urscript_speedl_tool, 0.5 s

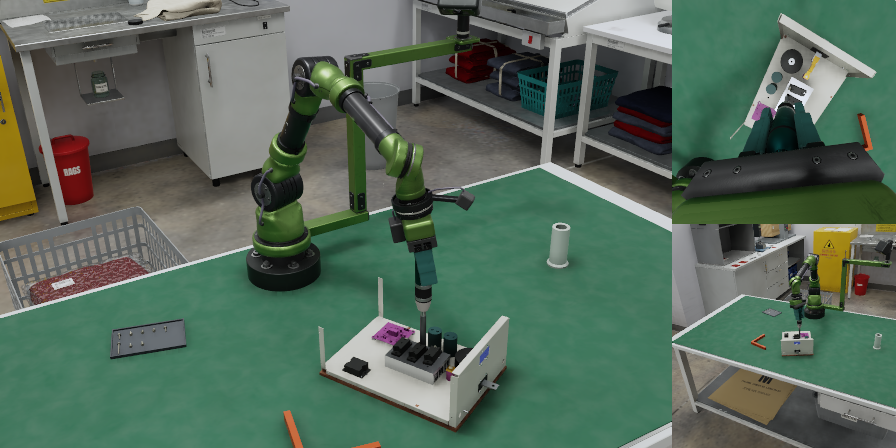R 130 696 1151, 18 98 1, 4 0 -100, 31. Camera 905, -2 46 89, 100 4 0

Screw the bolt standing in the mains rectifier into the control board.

speedl(in_tool([0.009, -0.001, -0.033, 0.00, 0.00, 0.02]), a=5)
rq_move(255)
